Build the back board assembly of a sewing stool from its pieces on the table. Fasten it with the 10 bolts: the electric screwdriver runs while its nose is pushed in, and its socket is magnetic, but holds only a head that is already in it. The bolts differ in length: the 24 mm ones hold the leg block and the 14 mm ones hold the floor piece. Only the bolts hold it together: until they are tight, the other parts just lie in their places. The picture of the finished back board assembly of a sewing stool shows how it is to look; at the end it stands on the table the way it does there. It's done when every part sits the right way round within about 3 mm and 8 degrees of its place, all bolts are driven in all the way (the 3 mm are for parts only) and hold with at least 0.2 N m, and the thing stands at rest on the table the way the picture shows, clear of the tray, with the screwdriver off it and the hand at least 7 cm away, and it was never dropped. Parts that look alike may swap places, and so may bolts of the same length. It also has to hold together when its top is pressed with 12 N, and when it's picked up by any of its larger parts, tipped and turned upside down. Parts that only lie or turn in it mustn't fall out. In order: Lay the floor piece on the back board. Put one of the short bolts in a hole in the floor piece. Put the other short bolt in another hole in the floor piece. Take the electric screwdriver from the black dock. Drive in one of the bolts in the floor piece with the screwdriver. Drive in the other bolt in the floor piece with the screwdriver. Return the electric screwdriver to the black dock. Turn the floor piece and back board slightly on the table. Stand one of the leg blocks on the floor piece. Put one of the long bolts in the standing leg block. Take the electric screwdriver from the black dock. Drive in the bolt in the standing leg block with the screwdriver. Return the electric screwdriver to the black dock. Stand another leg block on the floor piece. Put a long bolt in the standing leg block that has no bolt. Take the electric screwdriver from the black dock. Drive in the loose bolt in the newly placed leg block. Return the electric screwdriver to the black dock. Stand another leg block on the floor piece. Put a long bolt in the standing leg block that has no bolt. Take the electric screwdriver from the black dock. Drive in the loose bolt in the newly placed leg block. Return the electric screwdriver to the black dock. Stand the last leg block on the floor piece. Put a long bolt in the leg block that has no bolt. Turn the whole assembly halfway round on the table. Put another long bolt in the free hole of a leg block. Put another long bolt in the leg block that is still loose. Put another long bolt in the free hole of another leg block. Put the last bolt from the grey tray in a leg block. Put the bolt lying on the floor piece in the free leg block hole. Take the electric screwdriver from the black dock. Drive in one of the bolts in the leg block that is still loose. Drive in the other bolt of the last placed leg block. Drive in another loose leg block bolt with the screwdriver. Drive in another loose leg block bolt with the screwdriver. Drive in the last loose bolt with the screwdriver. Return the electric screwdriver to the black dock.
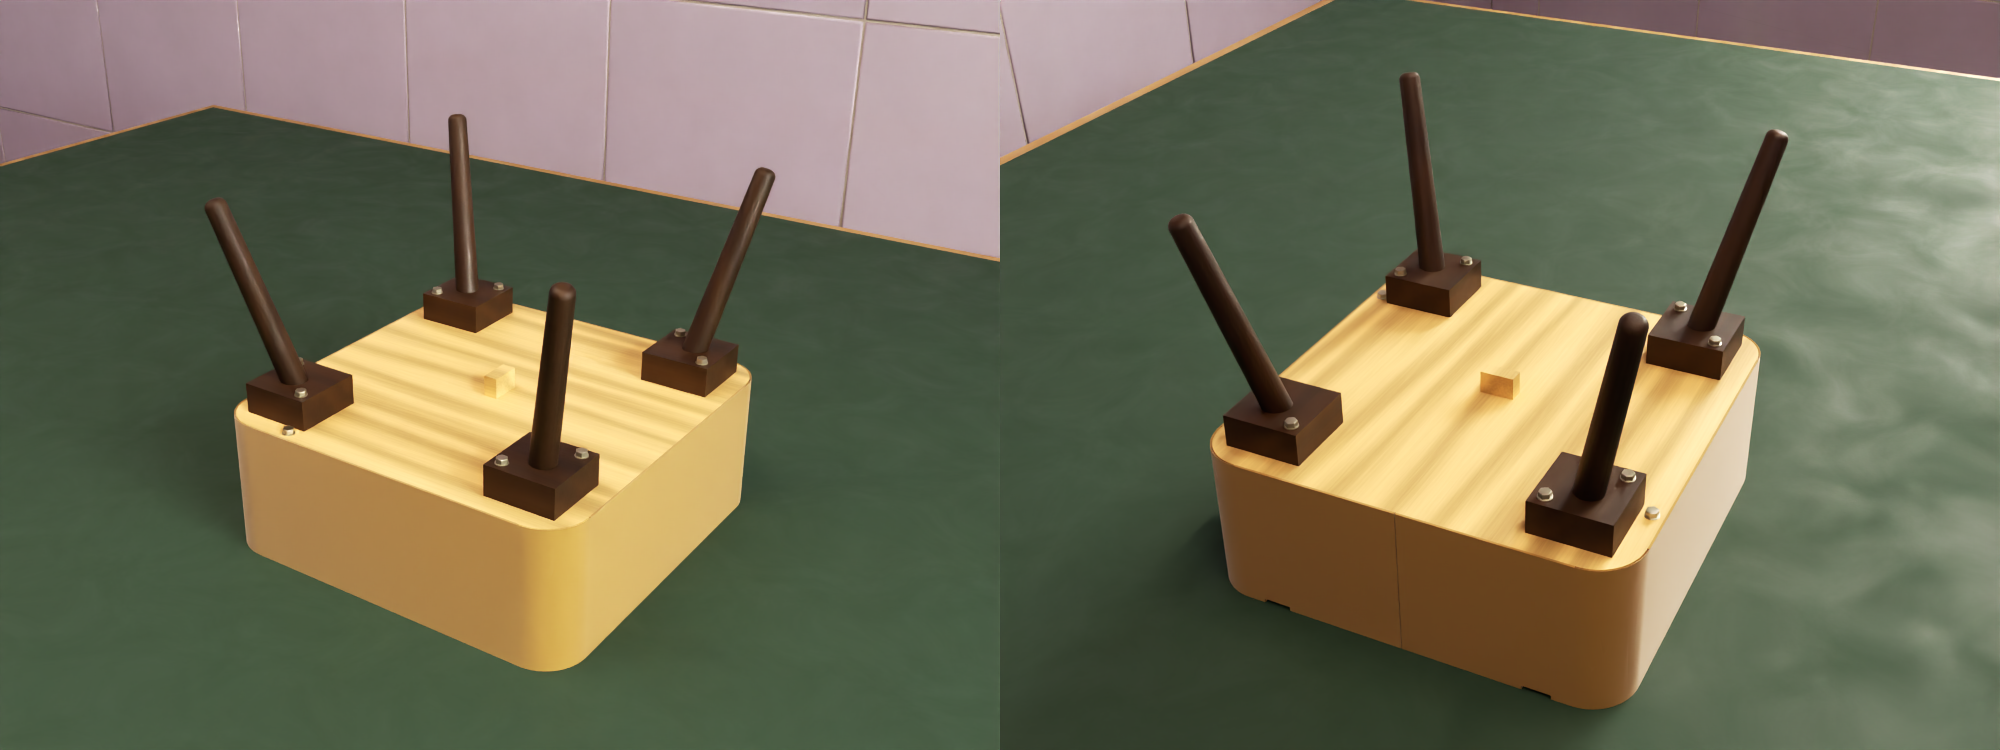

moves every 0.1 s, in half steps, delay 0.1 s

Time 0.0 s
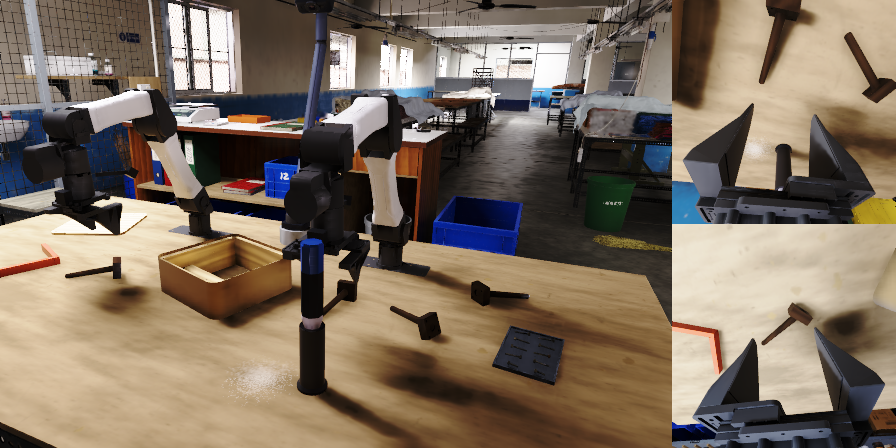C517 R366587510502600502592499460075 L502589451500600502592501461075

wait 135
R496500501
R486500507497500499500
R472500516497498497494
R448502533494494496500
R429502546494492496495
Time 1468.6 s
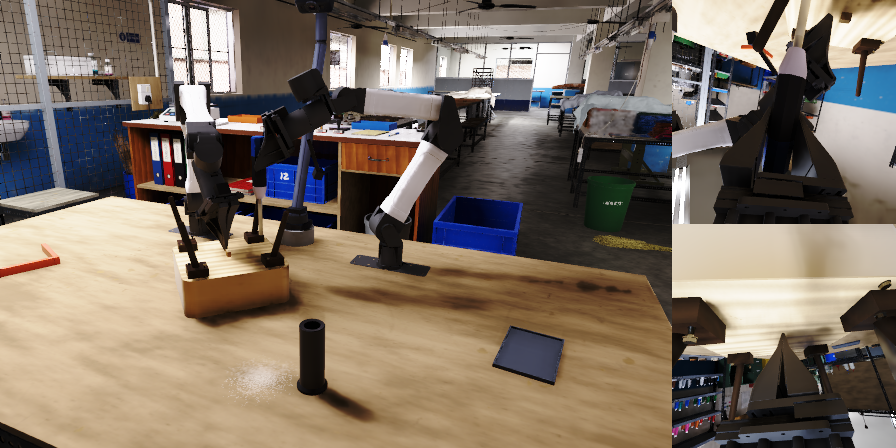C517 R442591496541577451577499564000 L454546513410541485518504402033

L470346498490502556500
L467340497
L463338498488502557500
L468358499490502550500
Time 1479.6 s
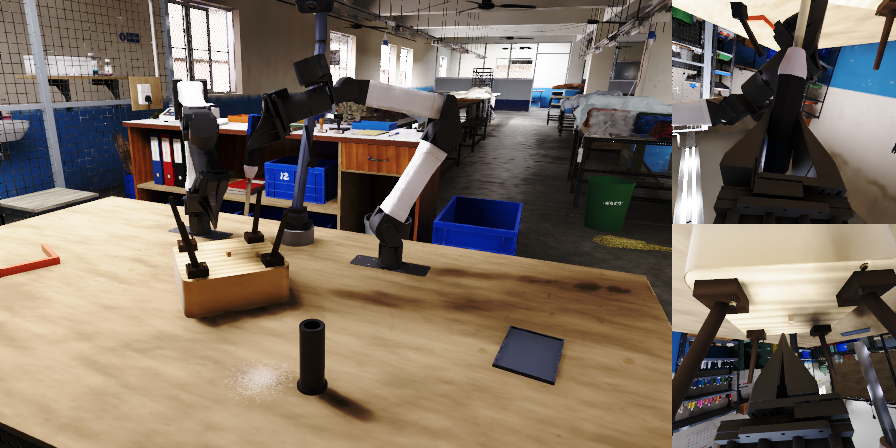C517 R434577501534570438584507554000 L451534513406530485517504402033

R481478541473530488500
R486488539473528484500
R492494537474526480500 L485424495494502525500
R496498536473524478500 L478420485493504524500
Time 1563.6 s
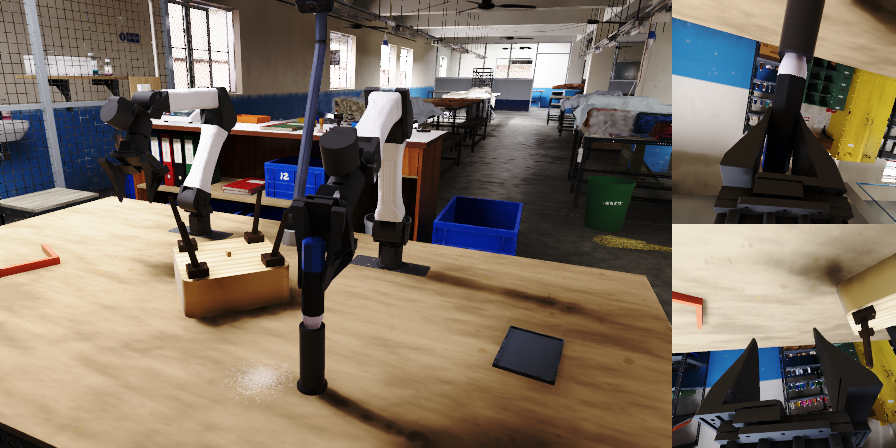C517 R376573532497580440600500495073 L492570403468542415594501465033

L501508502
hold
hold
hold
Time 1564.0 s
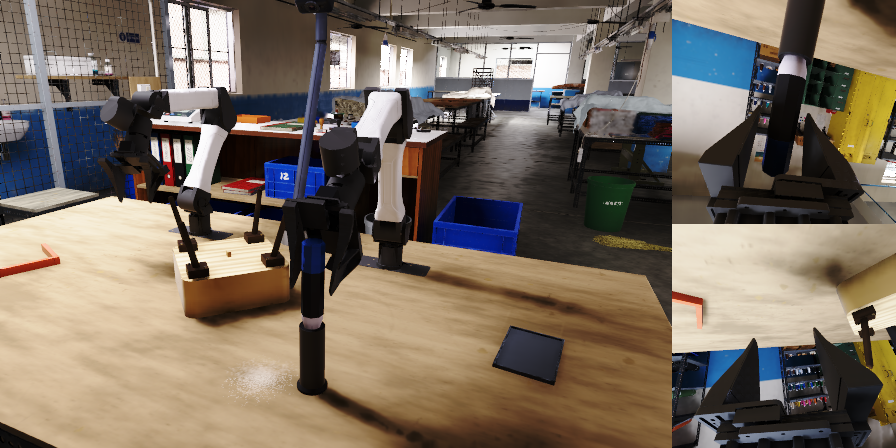C517 R376574532497580440600500495073 L491570403468543415594500465058

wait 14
L503500508
L506494517499498498500
L509488526
L513486536
L515482541500500500500
L517482549
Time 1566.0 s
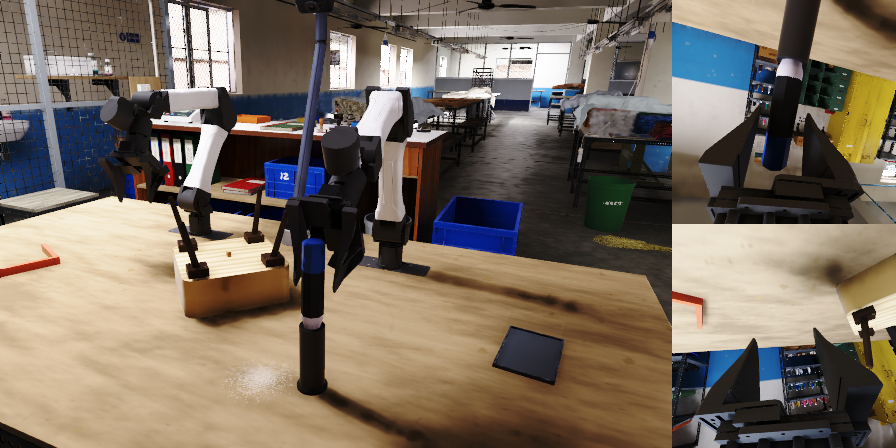C517 R376574532497580440600500495073 L493569407469543415594500465058

L517486555
L519490559
L518494551
L513498538
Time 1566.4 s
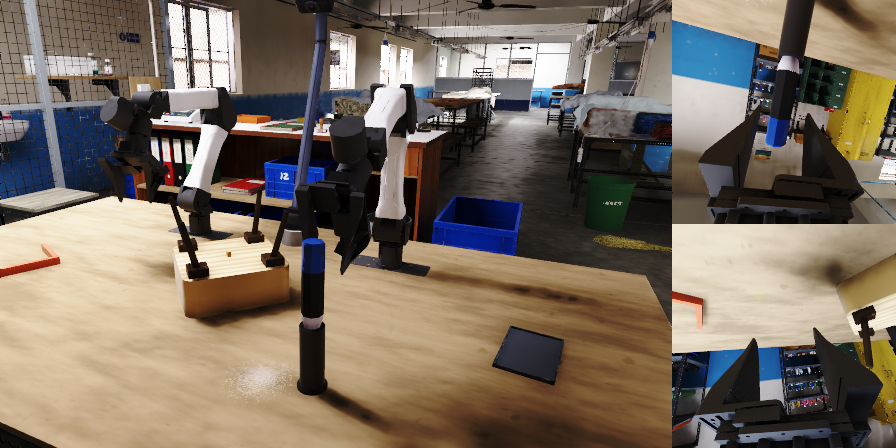C517 R376574532497580440600500495073 L496566414469542415594500465058

L507502525
hold
hold
hold
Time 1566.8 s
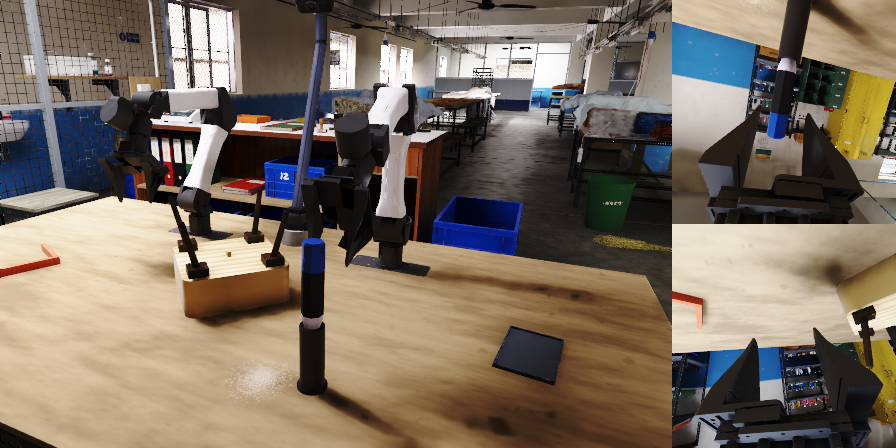C517 R376574532497580440600500495073 L497566418469543415594500465058

hold
hold
hold
hold
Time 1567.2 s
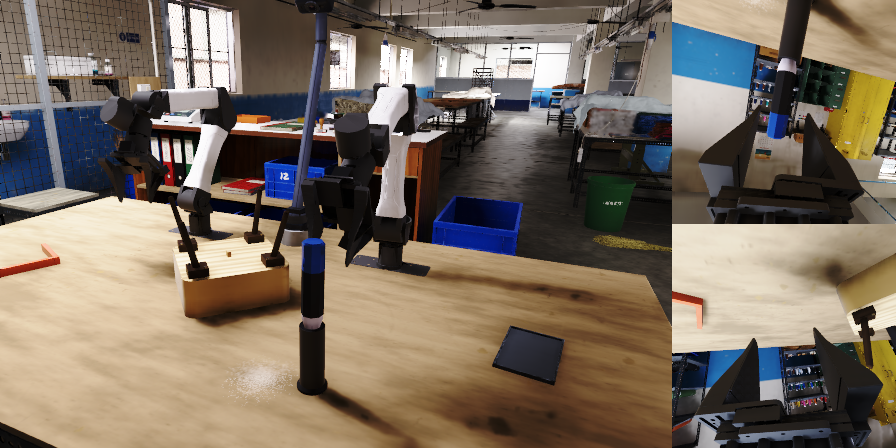C517 R376574532497580440600500495073 L497566418469543415594500465058

hold
hold
hold
hold
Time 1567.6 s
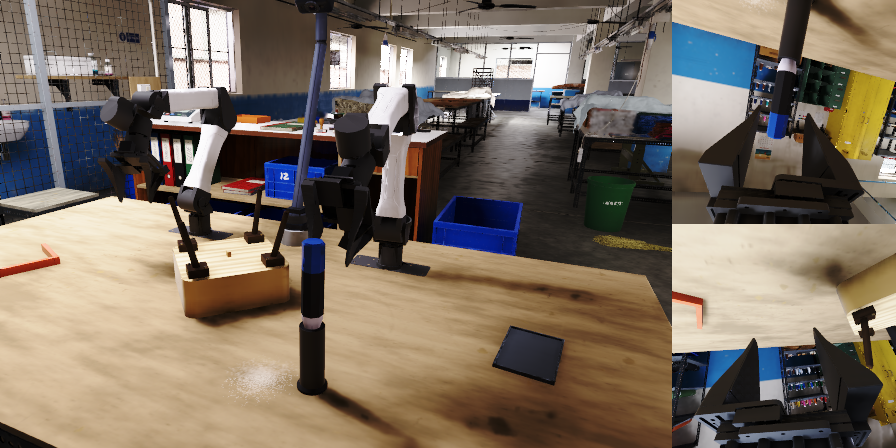C517 R376574532497580440600500495073 L497566418469543415594500465058

done
